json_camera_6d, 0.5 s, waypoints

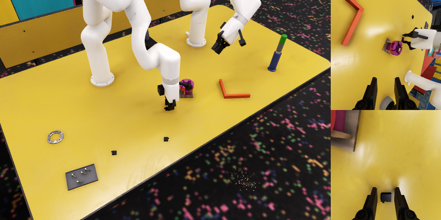R 21 -31 1242, -1 69 73, 33 69 -65, 31. L 264 -313 1297, -59 77 24, -57 -19 -80, 31. Camera 1674, 1 -69 -73
{"right": {"position": [0.021, -0.031, 1.242], "rotation": [0.943, -0.235, 0.237, 0.334, 0.686, -0.646], "gripper": 0.031}, "left": {"position": [0.264, -0.313, 1.297], "rotation": [0.569, 0.608, -0.553, -0.573, -0.189, -0.798], "gripper": 0.031}}

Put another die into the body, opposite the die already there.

{"right": {"position": [0.020, -0.026, 1.249], "rotation": [0.943, -0.235, 0.237, 0.334, 0.686, -0.646], "gripper": 0.031}, "left": {"position": [0.264, -0.313, 1.296], "rotation": [0.569, 0.609, -0.553, -0.573, -0.189, -0.797], "gripper": 0.031}}
